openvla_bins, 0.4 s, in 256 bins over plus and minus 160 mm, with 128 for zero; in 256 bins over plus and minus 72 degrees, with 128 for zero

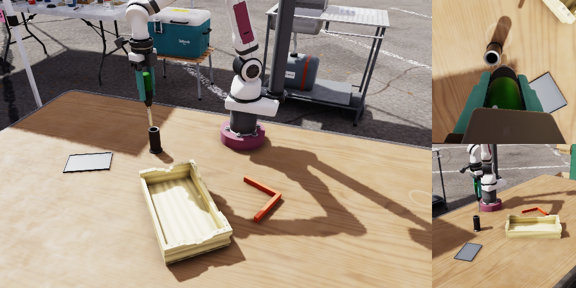R -216 -158 1027, -1 83 56, -53 47 -71, 33. Camera 688, 2 -83 -56

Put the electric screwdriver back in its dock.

130 129 151 127 127 129 1
